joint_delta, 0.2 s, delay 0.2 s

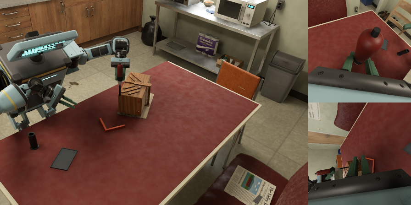R joints 126 39 -77 131 60 -62 -61, 474 -5 311, 57 61 -55, -1 -66 -75, 11. L joints 95 86 -35 123 109 -68 -4, 460 327 340, 54 -50 -68, -68 -73 0, 33. Torso joints 363. Base. Camera 1482 -586 1174, -51 63 -59, 73 68 8

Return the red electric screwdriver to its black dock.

R533625540459760426600500 L601346444587362447723490 T492
